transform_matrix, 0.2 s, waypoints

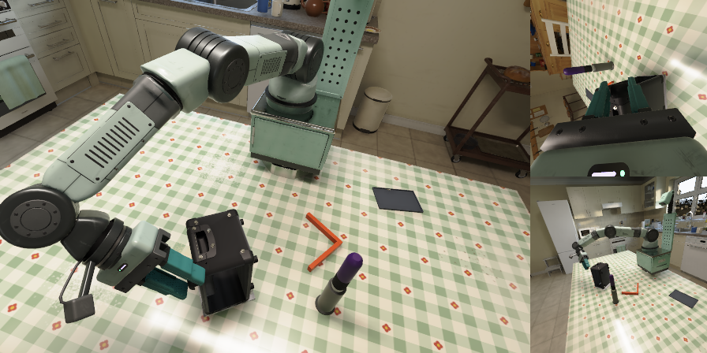R 611 -60 216, -14 73 -67, 44 -56 -70, 34. Camera 764 76 651, -70 -14 -70, -28 95 9
matrix: 0.889 0.436 -0.142 0.611 0.392 -0.561 0.729 -0.060 0.238 -0.704 -0.669 0.216; gripper: 0.034

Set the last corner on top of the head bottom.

matrix: 0.889 0.436 -0.142 0.607 0.391 -0.561 0.729 -0.059 0.238 -0.704 -0.669 0.214; gripper: 0.031
